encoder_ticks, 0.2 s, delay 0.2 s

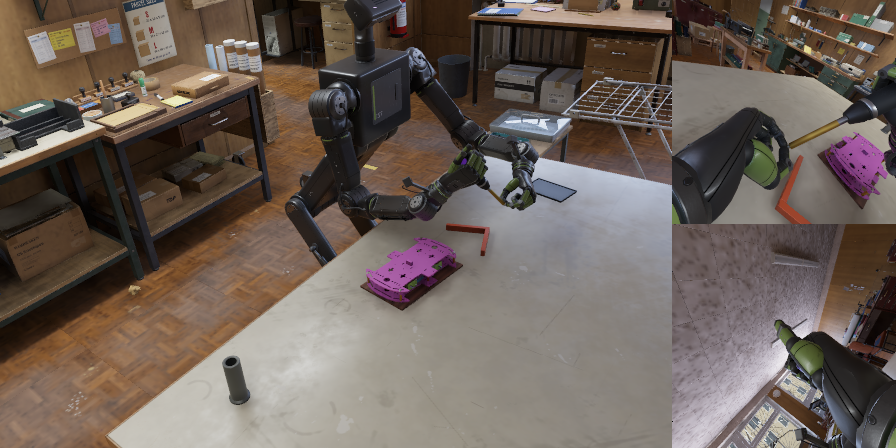R joints 10 0 7 99 130 -47 -5, 489 -136 1081, 0 79 62, 92 -24 30, 0, tips 66 95 80, 22 42 74, 5 40 73, -12 38 72, -28 41 73. L joints 39 8 -30 69 79 -54 9, 558 -68 871, -29 -82 -50, -93 37 -7, 0, tips 18 -40 106, 20 -53 107, 6 -45 63, -10 -43 56, -22 -42 51. Torso joints 392. Base. Camera 1198 -1470 1759, -59 62 -52, 76 64 -9
2166,2050,2123,3174,3528,1515,1995,0,66,95,80,22,42,74,5,40,73,-12,38,72,-28,41,73,2490,2135,1707,2830,2944,1438,2145,0,18,-40,106,20,-53,107,6,-45,63,-10,-43,56,-22,-42,51,392,0,0,2048

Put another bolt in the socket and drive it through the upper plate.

2166,2048,2123,3173,3529,1513,1992,0,65,96,79,22,43,69,5,42,68,-12,39,68,-28,41,71,2535,2126,1696,2771,2971,1372,2132,0,20,-45,103,20,-48,105,6,-44,63,-10,-43,56,-21,-42,51,392,0,0,2048
